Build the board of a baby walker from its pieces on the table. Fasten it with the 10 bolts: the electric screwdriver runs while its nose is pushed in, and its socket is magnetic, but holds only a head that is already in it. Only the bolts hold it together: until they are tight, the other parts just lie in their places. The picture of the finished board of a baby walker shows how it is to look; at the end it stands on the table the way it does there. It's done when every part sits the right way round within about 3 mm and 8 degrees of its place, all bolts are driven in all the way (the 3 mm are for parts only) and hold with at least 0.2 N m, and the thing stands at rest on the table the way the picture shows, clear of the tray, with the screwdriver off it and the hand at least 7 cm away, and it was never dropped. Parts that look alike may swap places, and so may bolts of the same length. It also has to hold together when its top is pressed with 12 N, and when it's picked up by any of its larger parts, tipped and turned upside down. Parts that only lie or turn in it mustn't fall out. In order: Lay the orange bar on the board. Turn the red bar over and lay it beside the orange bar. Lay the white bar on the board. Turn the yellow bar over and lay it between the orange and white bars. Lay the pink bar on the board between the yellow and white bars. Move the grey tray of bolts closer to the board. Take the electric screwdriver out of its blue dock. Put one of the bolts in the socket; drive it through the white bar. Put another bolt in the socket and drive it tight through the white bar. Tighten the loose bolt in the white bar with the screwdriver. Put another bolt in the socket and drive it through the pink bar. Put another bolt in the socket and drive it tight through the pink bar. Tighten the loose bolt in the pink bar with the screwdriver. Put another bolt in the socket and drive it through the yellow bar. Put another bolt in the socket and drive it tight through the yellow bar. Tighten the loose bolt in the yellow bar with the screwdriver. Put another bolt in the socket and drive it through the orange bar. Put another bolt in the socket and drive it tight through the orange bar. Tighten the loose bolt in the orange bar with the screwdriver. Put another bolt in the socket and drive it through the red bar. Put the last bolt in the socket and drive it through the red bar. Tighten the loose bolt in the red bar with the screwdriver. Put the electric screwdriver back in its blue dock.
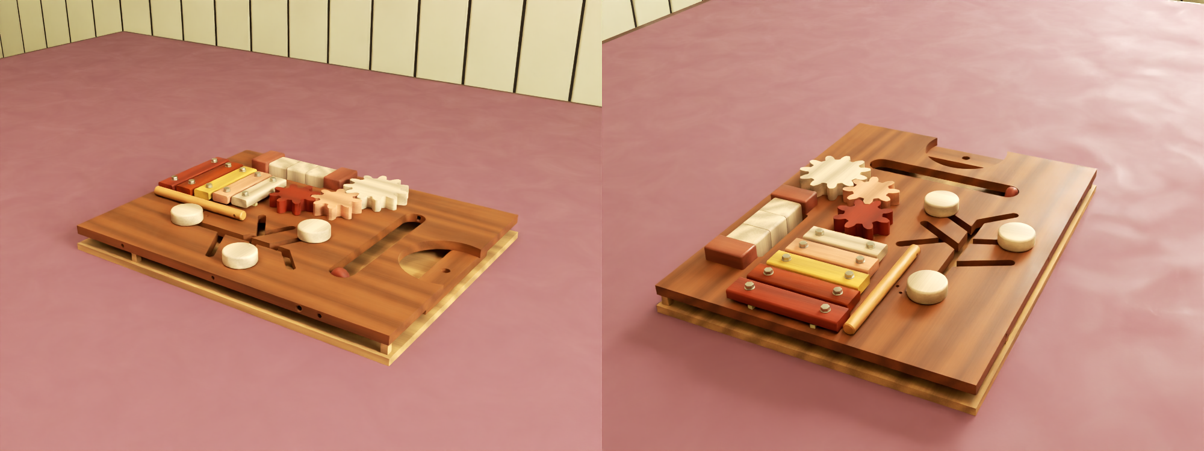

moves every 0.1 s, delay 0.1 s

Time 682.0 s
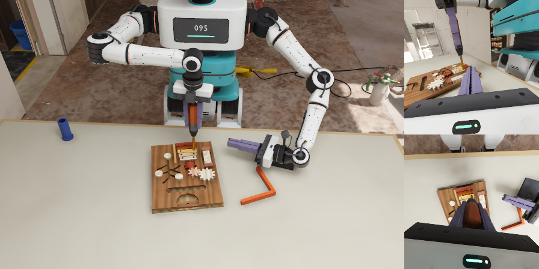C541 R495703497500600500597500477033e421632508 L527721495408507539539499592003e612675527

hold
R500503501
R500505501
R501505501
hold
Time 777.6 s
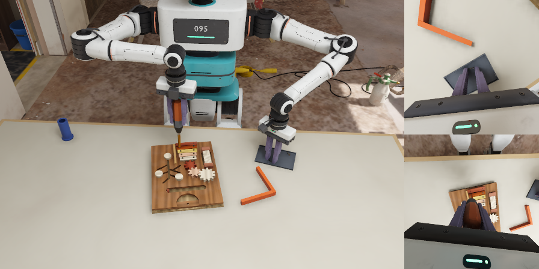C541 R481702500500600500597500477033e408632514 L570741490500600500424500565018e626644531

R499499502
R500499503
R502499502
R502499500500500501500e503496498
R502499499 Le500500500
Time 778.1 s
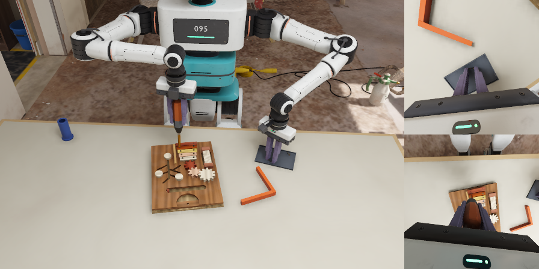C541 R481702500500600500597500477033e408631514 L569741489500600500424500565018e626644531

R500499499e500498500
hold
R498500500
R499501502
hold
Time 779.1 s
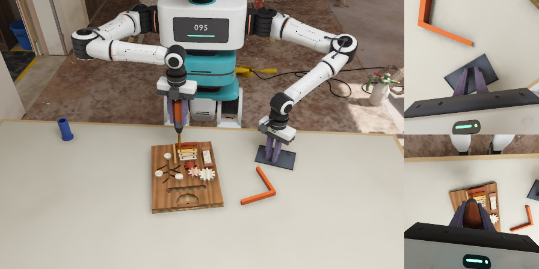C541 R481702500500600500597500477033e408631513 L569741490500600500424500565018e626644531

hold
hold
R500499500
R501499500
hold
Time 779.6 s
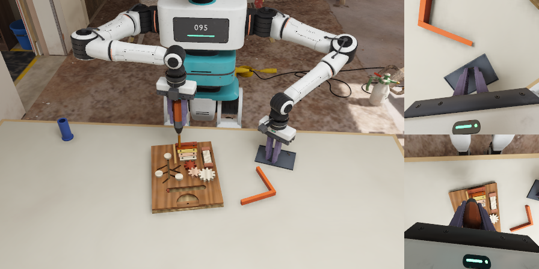C541 R481702500500600500597500477033e408631514 L570741489500600500424500565018e626644531

hold
hold
hold
hold
hold
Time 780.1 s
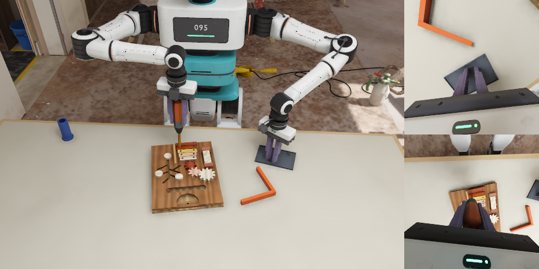C541 R481702500500600500597500477033e408631514 L570741489500600500424500565018e626644531

hold
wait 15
R500500500 L500499500
L500498501
R500502500 L501496502
R500503500 L501495504
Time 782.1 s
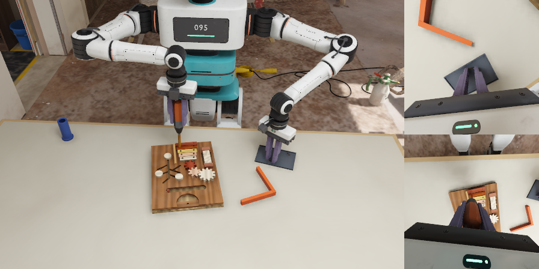C541 R481702500500600500597500477033e408631514 L570741490500600500424500565018e627643531

R500504500 L501497505
L502501505
R500503500 L502503504
L500504502
R500503500 L500504501
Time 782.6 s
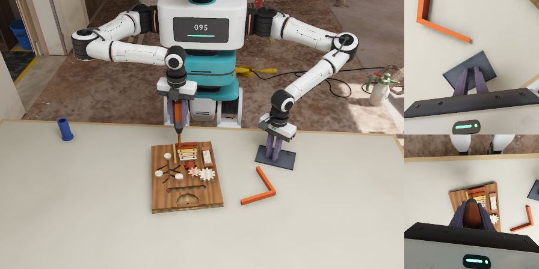C541 R481703500500600500597500477033e408632513 L570740492500600499424500565018e628643533

L500502500500500500505
hold
L500500500
hold
hold
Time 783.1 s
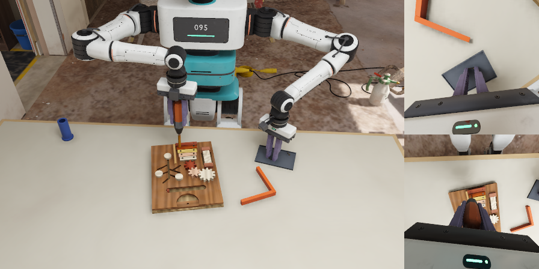C541 R481703500500600500597500477033e408632513 L570741492500600499424500565023e628644533

hold
hold
R500503500
hold
hold
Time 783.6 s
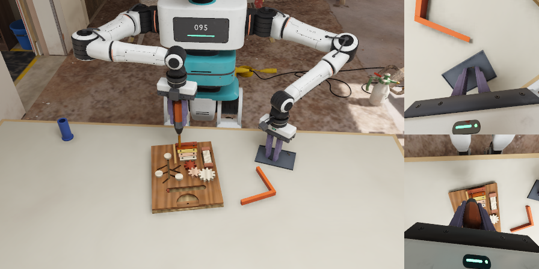C541 R481703500500600500597500477033e408632513 L570741492500600499424500565023e628644533

R500503500
L500499499
L500497499
R500504500 L499496499500504500500
L500495500500509500497
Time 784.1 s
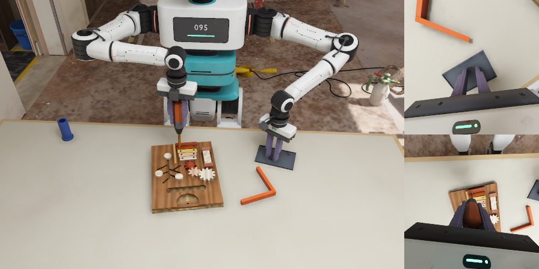C541 R481703500500600500597500477033e408632513 L570740492500600499424500566023e628643533

L501494499500517500508
R499503500 L501495497500525500500
L501497496500533500500
L501499495500538500497
R500503500 L501500496500540500500
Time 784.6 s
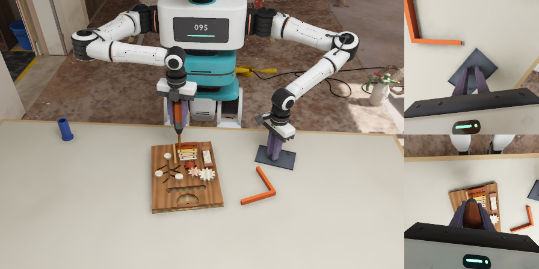C541 R481703500500600500597500477033e408632514 L570738491500600499461501592021e628642533

L501500496500541500500
L501500496500541499497
L501499496500540499500e498496496
L501499497500537500497
R499503499 L501498497500533500500
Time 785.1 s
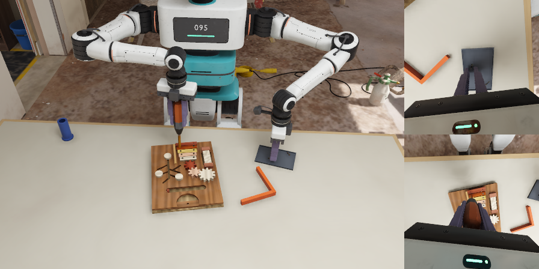C541 R481704500500600500597500477033e408633514 L571738489500600499535501594012e627641532

L500498498501525500497
L500500499501516500500
L500501499500508500500
R500503500
L500500500
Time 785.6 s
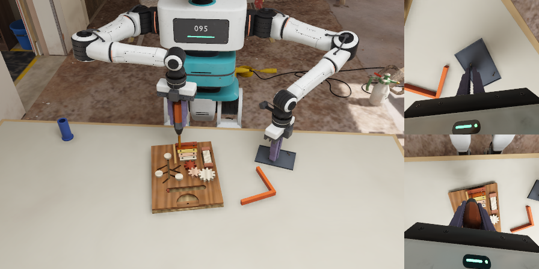C541 R481704500500600500597500477033e408633514 L571737489500600499565501576008e627641531

L500500500500500500500
R499504500
hold
hold
hold
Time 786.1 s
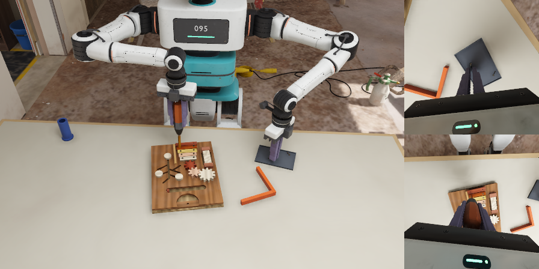C541 R481704500500600500597500477033e408633514 L571737489499600499565501576008e627641532

R500503499
hold
hold
hold
hold
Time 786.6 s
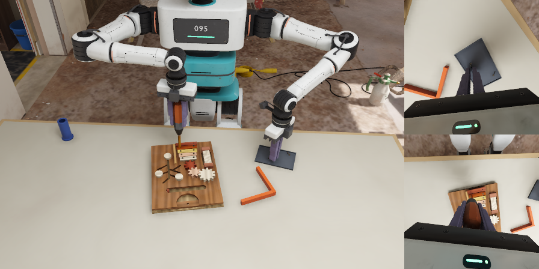C541 R481704500500600500597500477033e408633514 L571737489500600499565501576008e627641532

hold
R499503500
R499504500
hold
hold
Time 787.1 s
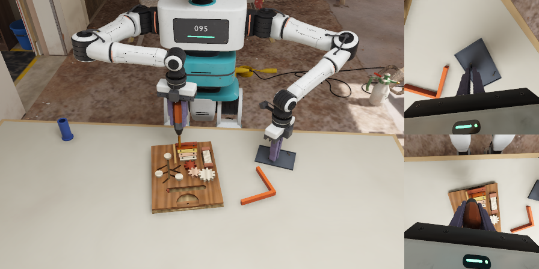C541 R481704500500600500597500477033e408633514 L571737489500600499565501576008e627641532

hold
hold
hold
hold
hold
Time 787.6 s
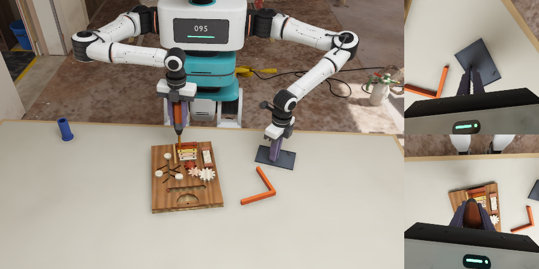C541 R481704500500600500598500478033e408633514 L571737489500600499565501576008e627641532

hold
hold
hold
hold
hold
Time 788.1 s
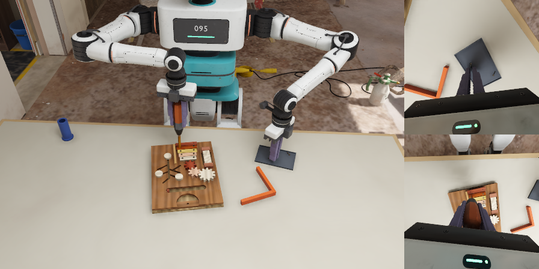C541 R481704500500600500597500477033e408633514 L571737489500600499565501576008e627641532

hold
hold
hold
hold
hold
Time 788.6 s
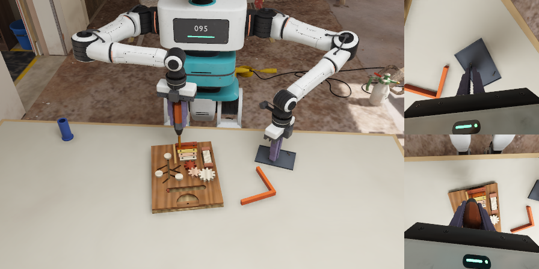C541 R481704500500600500597500477033e408633514 L571737489500600499565501576008e627641532

hold
hold
hold
hold
hold
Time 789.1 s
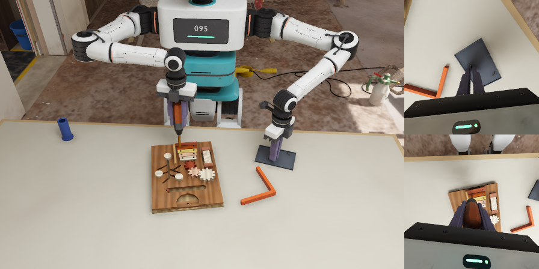C541 R481704500500600500597500477033e408633514 L571737489500600499565501576008e627641532

hold
hold
hold
hold
hold
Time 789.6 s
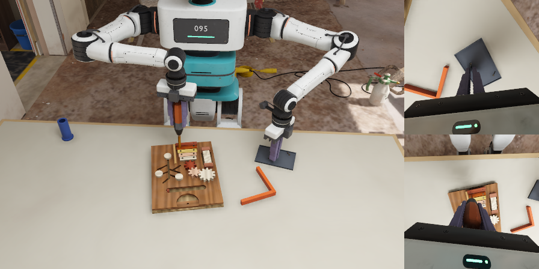C541 R481704500500600500597500477033e408633514 L571737489500600499565501576008e627641532

hold
hold
hold
hold
hold
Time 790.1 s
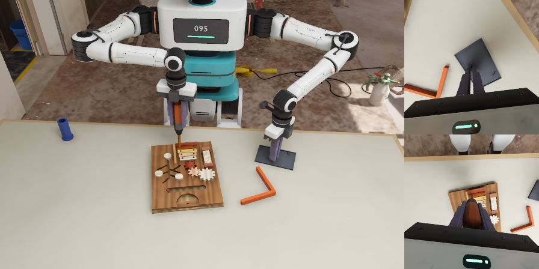C541 R481704500500600500597500477033e408633514 L571737489500600499565501576008e627641532

hold
hold
hold
hold
hold
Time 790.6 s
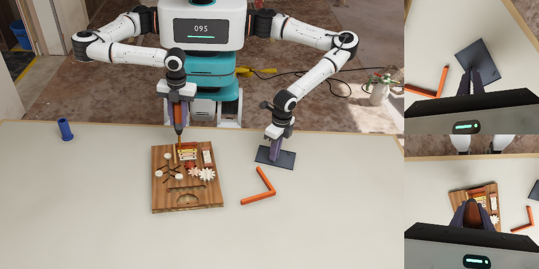C541 R481704500500600500597500477033e408633514 L571737489500600499565501576008e627641532

hold
hold
hold
hold
hold
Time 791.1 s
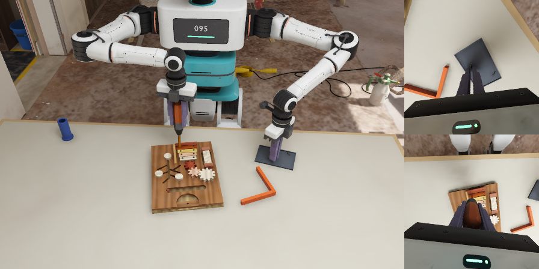C541 R481704500500600500597500477033e408633514 L571737489500600499565501576008e627641532

hold
hold
hold
hold
hold
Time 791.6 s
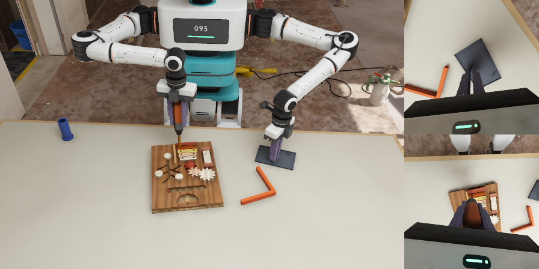C541 R481704500500600500597500477033e408633514 L571737489500600499565501576008e627641532

hold
hold
hold
hold
hold
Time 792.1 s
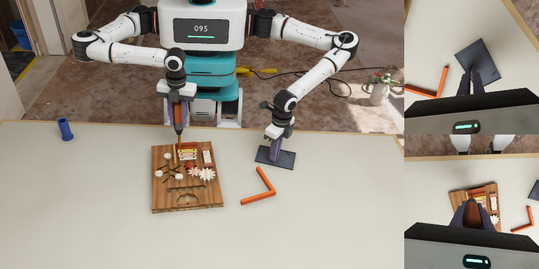C541 R481704500500600500597500477033e408633514 L571737489500600499565501576008e627641532

hold
hold
hold
hold
hold
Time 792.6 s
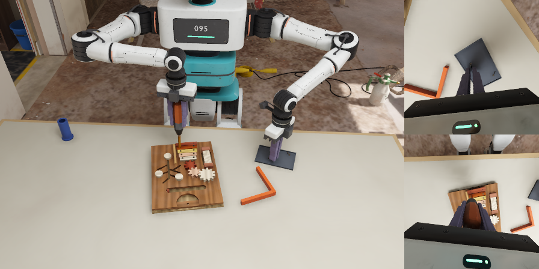C541 R481704500500600500597500477033e408633514 L571737489500600499565501576008e627641532

hold
hold
hold
hold
hold
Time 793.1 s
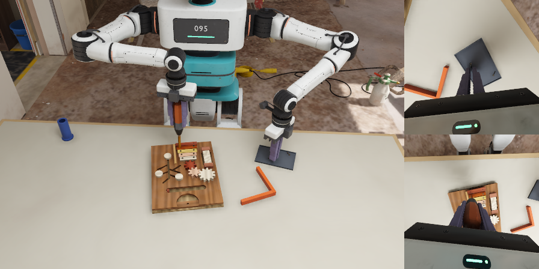C541 R481704500500600500597500477033e408633514 L571737489500600499565501576008e627641532

hold
hold
hold
hold
hold
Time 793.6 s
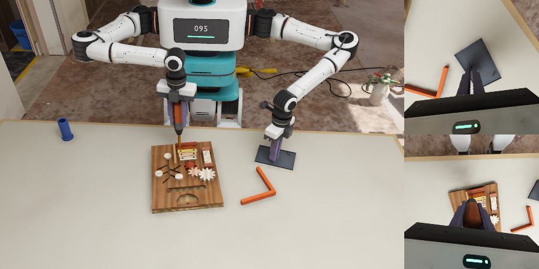C541 R481704500500600500597500477033e408633514 L571737489500600499565501576008e627641532

hold
hold
hold
hold
hold
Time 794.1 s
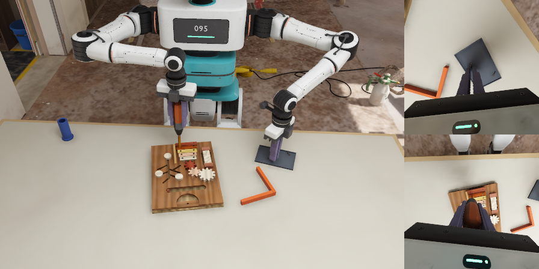C541 R481704500500600500597500477033e408633514 L571737489500600499565501576008e627641532

hold
hold
hold
hold
hold
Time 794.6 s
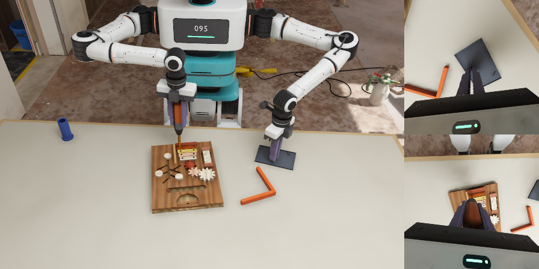C541 R481704500500600500597500477033e408633514 L571737489500600499565501576008e627641532

hold
R499502500 L499501500
R500501500 L498503501500499500500
R500499500 L498506502
R500498500 L498507502500499500500
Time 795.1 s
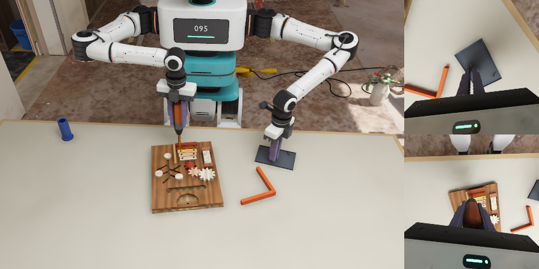C541 R481704500500600500597500477033e408633514 L570738489500600499564501577008e627642531

R500498500500498500500 L498507502
R500499500500497500500 L499506501
R500498500500497500500 L500504500
R500496500 L500503499
R500494500500499500500
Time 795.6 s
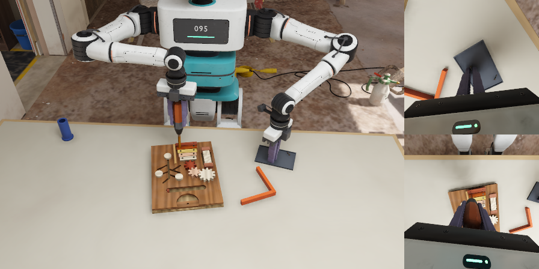C541 R481703500500600500598500481033e408633514 L570741490500600499563501577008e626643530

R501494500
Re501495500
hold
R500498501
hold
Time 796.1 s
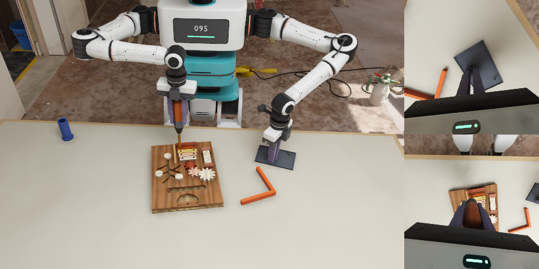C541 R481702500500600500598500481033e408631514 L570741490500600499563501577008e626643530

hold
hold
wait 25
L499501500500500500497
R502498500
R504496500
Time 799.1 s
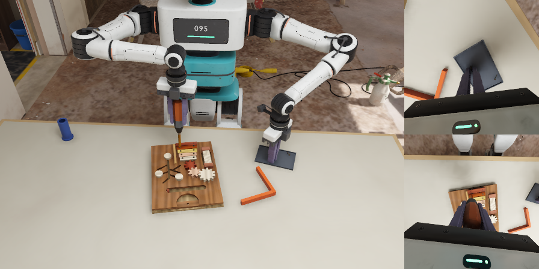C541 R482702501500600500598500481033e408631514 L570741490500600500563500577008e626643530

R512495501500501500500
R520496503500502500500
R525497503499502500500
R526498503499502500500
R520501502500502500500
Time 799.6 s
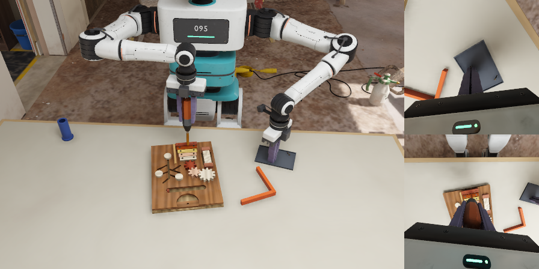C541 R492701502500600500598500478033e418630510 L570741490500600500563500577003e626643530

R511503501 L500501500500500500496
R504504500
R502503500
R501503500 L500501500500500500508
R500503500
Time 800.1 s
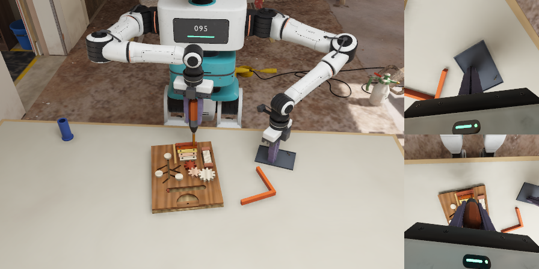C541 R495702502499600500597501478033e421631508 L570741490500600500564500577002e626643530

R500505500
R499505500
R499505500
hold
hold
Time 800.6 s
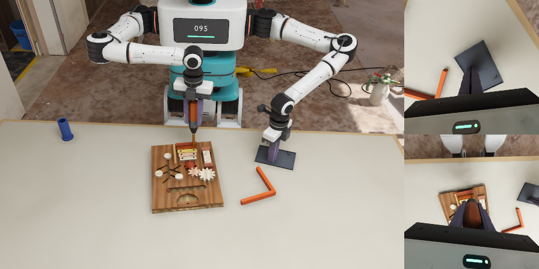C541 R495704502500600500597500478033e421632509 L569741490500600500564500577003e626643530

R500503500
hold
R500504500
hold
hold
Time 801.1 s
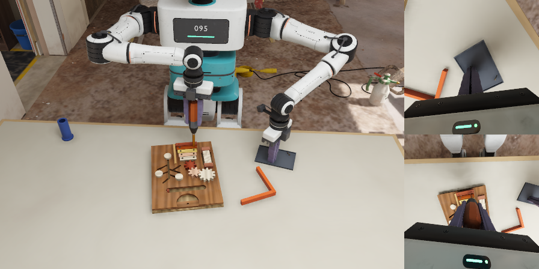C541 R495704502500600500597500478033e421632508 L569741490500600499564500577003e626643530

hold
hold
R499503500
hold
hold
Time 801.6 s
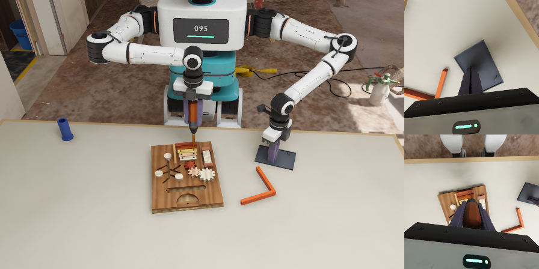C541 R495704502500600500597500478033e421632509 L569741490500600499564500577003e626643530

hold
hold
R500504500
R500504500500501500500
hold
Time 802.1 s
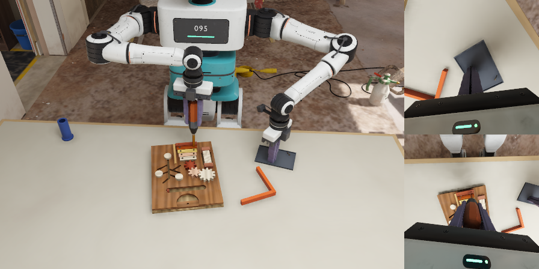C541 R495704502500600500597500477033e421632508 L569741490500600499564500577003e626643530

hold
hold
hold
hold
hold
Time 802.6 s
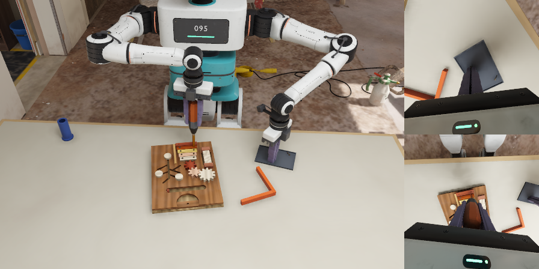C541 R495704502500600500597500478033e421632508 L569741490500600500564500577003e626643530

hold
hold
hold
hold
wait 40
R500502500
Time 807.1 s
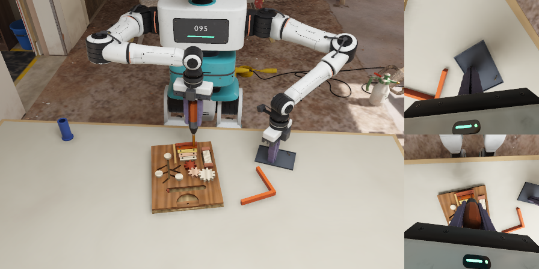C541 R495704502500600500597500477033e421632508 L569741490500600500563500577003e626643530

R500501499
R499499499
R499498499500499500500
R499499500499498500500
R500498500499498500500
